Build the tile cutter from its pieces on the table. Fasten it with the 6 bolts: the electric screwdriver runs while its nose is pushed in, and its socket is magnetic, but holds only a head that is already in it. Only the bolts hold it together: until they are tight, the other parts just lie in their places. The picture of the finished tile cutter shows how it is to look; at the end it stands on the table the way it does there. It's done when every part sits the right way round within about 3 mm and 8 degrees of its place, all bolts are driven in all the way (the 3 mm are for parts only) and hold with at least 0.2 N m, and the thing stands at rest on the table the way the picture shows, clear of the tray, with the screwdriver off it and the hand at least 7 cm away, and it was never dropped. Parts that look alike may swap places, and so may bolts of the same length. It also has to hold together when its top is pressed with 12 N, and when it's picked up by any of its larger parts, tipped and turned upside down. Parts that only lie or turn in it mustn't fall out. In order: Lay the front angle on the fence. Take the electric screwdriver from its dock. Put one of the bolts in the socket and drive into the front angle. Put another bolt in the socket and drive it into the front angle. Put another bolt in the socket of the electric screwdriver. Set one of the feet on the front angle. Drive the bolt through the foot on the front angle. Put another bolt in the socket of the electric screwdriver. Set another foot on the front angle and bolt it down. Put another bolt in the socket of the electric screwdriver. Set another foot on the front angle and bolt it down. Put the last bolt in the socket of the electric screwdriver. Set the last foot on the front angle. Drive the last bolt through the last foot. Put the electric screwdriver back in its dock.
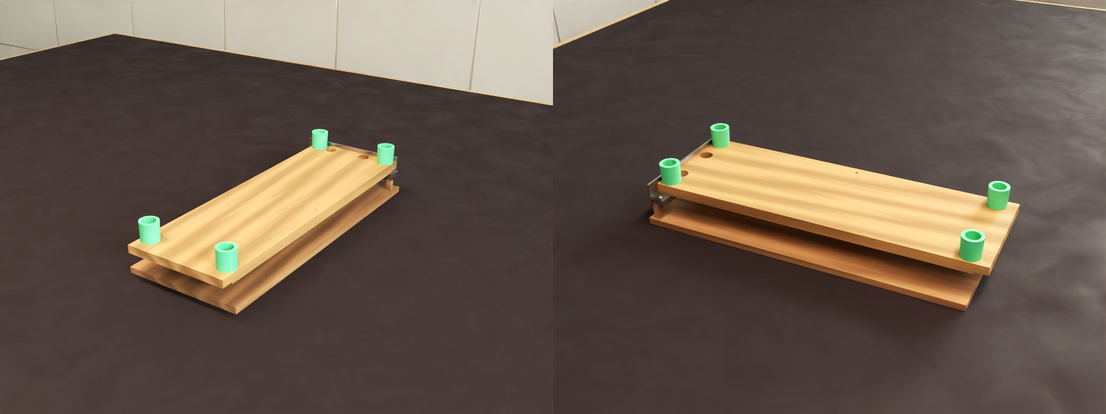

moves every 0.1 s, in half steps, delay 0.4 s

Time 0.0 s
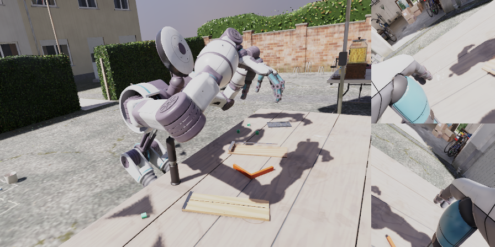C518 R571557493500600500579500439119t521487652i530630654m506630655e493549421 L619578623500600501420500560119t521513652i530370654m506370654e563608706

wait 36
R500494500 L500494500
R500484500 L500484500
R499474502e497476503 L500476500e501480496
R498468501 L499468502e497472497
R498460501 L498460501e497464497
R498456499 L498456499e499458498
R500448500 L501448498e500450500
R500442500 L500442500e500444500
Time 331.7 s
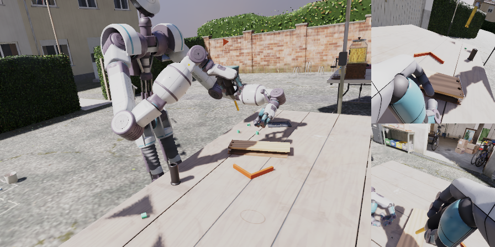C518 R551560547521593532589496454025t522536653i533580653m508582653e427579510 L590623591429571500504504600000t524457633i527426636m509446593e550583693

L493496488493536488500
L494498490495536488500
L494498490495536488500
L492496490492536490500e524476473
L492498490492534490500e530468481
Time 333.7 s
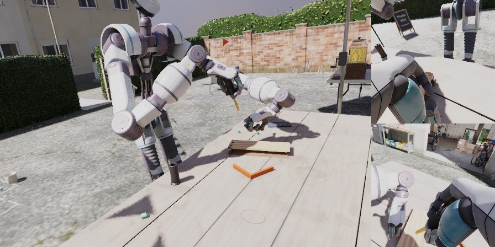C518 R551560547521593532589495454025t522536653i533580653m508582653e427578510 L586628583487595528598508517000t524457633i527426636m509446593e572558663

L493522496487534501500
L496518493487534501500e502496486
L496518493487536501500e511482484
L496518493487534501500e510480486
L498514493489530501500
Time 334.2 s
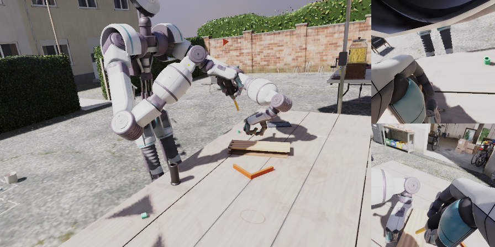C518 R551561547521593532589496454025t522536653i533580653m508582653e427578510 L585634581494598519598509484000t524457633i527426636m509446593e573556658

L497510495492522500500
L496508499494516500500
L500504500496510499500
L500502500498504499500
L500500500
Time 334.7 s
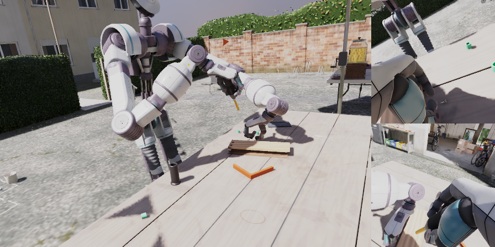C518 R551560547521593532589496454025t522536653i533580653m508582653e427578510 L584639579497600509589507454000t524457633i527426636m509446593e574553655

hold
hold
hold
hold
hold
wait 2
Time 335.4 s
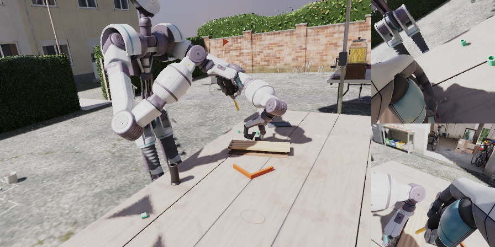C518 R551560547521593532589496454025t522536653i533580653m508582653e427578510 L584640578498600506586505449000t524457633i527426636m509446593e574553655

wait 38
Rt501526491
hold
L500506506500504500500
L501512513500510500500
L500518516500514500500
L500520515500514500500
L499522510
L496518505500504500500
L498510501
hold
L500500500
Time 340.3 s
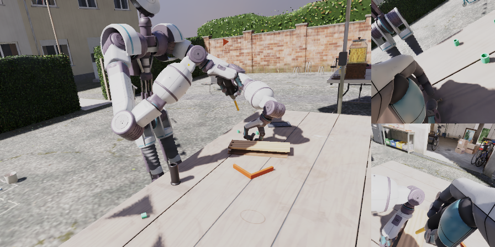C518 R551560547521593532589496454025t522536653i533580653m508582653e427579510 L584643581498600507581506441000t524457633i527426636m509446593e574554655

hold
hold
hold
L500502500
hold
L499502502
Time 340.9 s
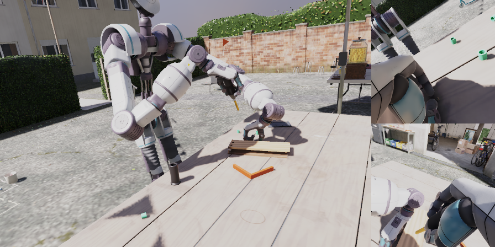C518 R551560547521593532589496454025t522536653i533580653m508582653e427578510 L584646582498600507580506440000t524457633i527426636m509446593e573555655

L499502502t500497500i500503500
Lt500498499i500502499m500500499
L500502500t501496498i501504498m500500497
L500502500t501495498i501505498m500501496
L498504499m500500496
Lm500500496
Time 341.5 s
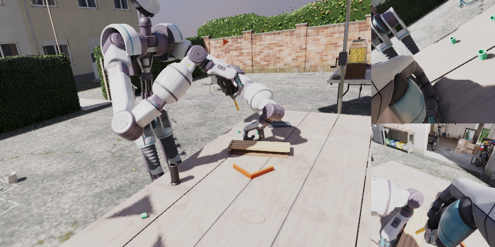C518 R551560547521593532589496454025t522536653i533580653m508582653e427578510 L584647582498600507580506440000t524456633i527428636m509446593e573555655

L500502500t500497500i500502500m500500496
Li500502499m500500496
L500502500m500500496
Lt500497499i500503499m500500496
Lm500500496
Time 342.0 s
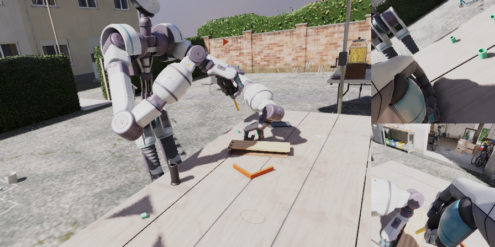C518 R551560547521593532589496454025t522536653i533580653m508582653e427579510 L584647582498600507580506440000t525451631i528432634m509446587e573556655

Lt500499500i500501500m500499497
Lm500499499
Lm500499501
Lm500500502
Lm500500502
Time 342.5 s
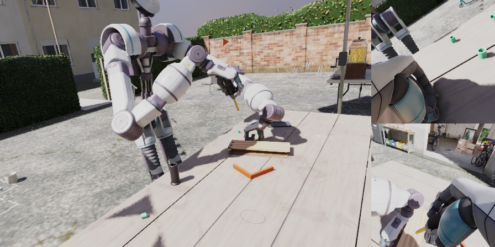C518 R551560547521593532589496454025t522536653i533580653m508582653e427578510 L584647582498600507580506440000t525450632i528433634m509446581e573556654

Lm500500502
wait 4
Rt502526491 Le457566507
hold
Lt500498500i500502500
Li500501500
Lt500499500
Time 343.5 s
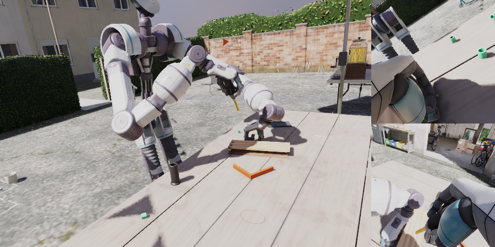C518 R551560547521593532589496454025t522536653i533580653m508582653e427579510 L584647582498600506580505440000t525450632i528433634m509445583e573556654

Lt500498499i500502499
hold
hold
hold
hold
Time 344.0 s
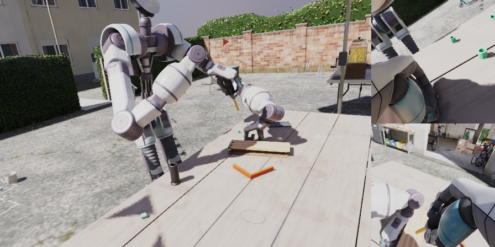C518 R551560547521593532589496454025t522536653i533580653m508582653e427579510 L584647582498600507580506440000t524450632i528433634m509445583e567564655

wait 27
L500490500e508490502
L500472500500498500500e519474505
L502460499504490499500e525464507
L502460501508480500500e524464502
L501472504511472499500e522468502
L505480504513466499500e524464502
Re500494494 L505490505513464499500e521466499
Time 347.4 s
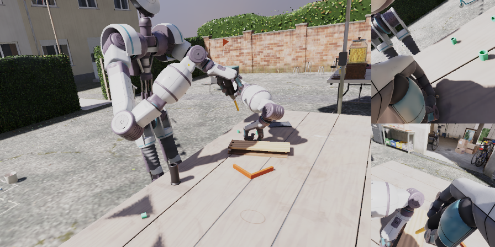C518 R551560547521593532589496454025t522536653i533580653m508582653e427579510 L584645582498600507580505440000t524450632i528433634m509445583e569561656

L505494505513464499500
L507490504513464499500
L503494505513464499500
L502494507513464499500e503498513
L505490505511464497500
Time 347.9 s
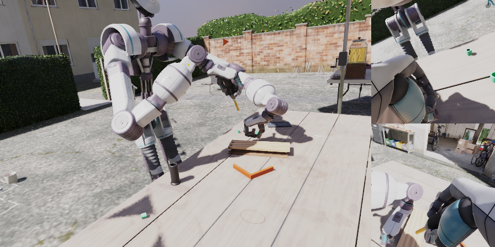C518 R551561547521593532589496454025t522536653i533580653m508582653e427578509 L584638583497599516593509463000t524450632i528433634m509445583e575552657

L507490504511464497500
L503494505513464499500
L505492505512466501500
L505492504512466501500
L505494505512464501500
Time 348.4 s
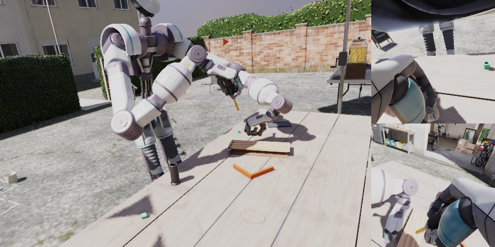C518 R551560547521593532589495454025t522536653i533580653m508582653e427578509 L586635585492596526600509497000t524450632i528433634m509445583e576551659

Rt501526491 L504494507512464503500
L506492508509464505500e505498528
L508492508509464505500
L509492506511464505500
L507494506511464507500
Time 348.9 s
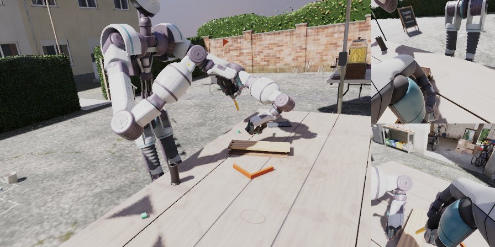C518 R551560547521593532589496454025t522536653i533580653m508582653e427578509 L586633586482592534595507531000t524450632i528433634m509445583e576552664

L506494508508464508500
L508494510508466508500
L508494510508466510500t501498499
L508494510508464510500
L506494510506464510500
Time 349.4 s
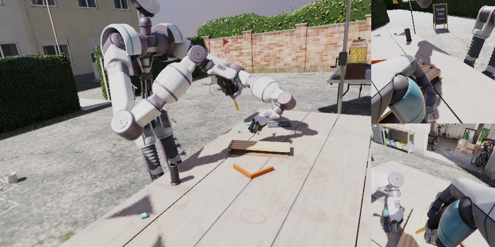C518 R551560547521593532589496454025t522536653i533580653m508582653e427578509 L587631588465587534577506564000t524450632i528433634m509445583e576553673

L506494510506464510500
L506494510507464512500
L506494510507464512500
L506492510506464510500
L506494510503464511500
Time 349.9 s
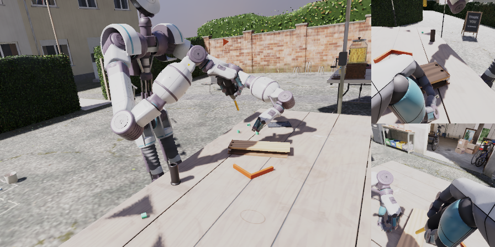C518 R551560547521593532589496454025t522536653i533580653m508582653e427578509 L588629589449581527554506584000t524450632i528433634m509445583e575555681

L503494511503464511500
L505494512503464511500
L505492512501464513500
L505494512499464512500
L505496512499464512500
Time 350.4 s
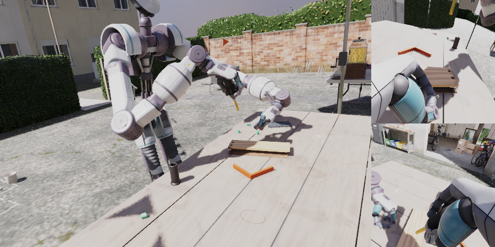C518 R551560547521592532589496454025t522536653i533580653m508582653e427578509 L589627591434574512523505597000t525450632i528433634m509445583e573556694

L503494511497464512500
R506502510 L501494513496464514500e477496562
R515508523 L500494515494464513500
R528514543 L501494513492464512500
R540520559498500501500 L501496513493464511500
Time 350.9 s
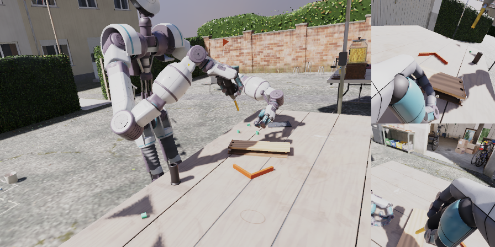C518 R551560547521592532589496454025t522536653i533580653m508582653e427578509 L591624593426566490490504599000t525450632i528433634m509445583e568557709

R548524569 L501496513493464511500
R552528574 L501496513492464512500
R554528577 L499496512494464513500
R555528579 L499494512494464513500
R555528579 L499494512492464512500e454512548
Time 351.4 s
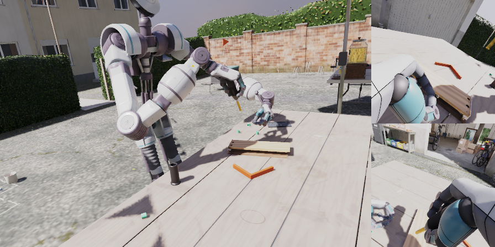C518 R557564556520593532589496455025t522536653i533580653m508582653e434581514 L591622595426557463458505591000t525450632i528433634m509445583e561557725

R554532575 L497496512493464511500e447522543
R545536562t502526491 L497496510493466511500e444526537
R535538545 L498492508494468509500e446526529
R524536527 L498496506496476507500
R515528514 L497498503496482505500e469518514
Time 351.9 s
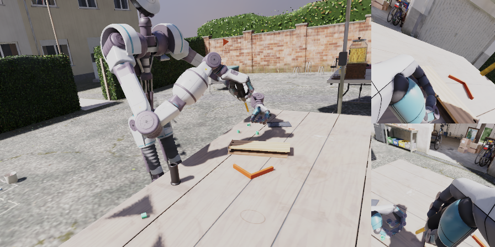C518 R572572576520593531589496455025t522536653i533580653m508582653e449585527 L592620597437546437430502572000t525450632i528433634m509445583e552557738

R507516506 L498498501497490503500
L498502501499496502500
R500496500 L502496499
Rm500487495
hold
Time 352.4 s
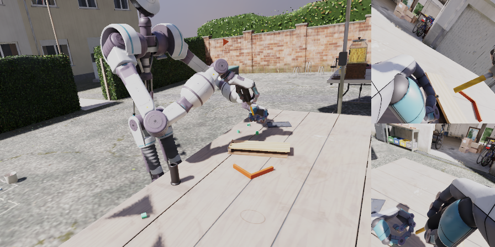C518 R581581587520593531589496455025t522536653i533580653m508582653e455588536 L593618598452539421415499552000t525450632i528433634m509445583e540562746

R501498498
hold
hold
hold
hold
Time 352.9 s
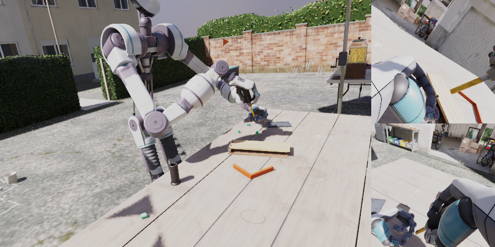C518 R581583588520593531589496454025t522536653i533580653m508582653e455589536 L593619598453538420414499550000t525450632i528433634m509445583e540563746

hold
hold
hold
hold
hold
hold
hold
hold
hold
hold
hold
hold
hold
hold
hold
hold
hold
hold
hold
hold
hold
hold
hold
hold
hold
hold
hold
Lt500498499
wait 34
Li500501500
hold
hold
Li500502500
hold
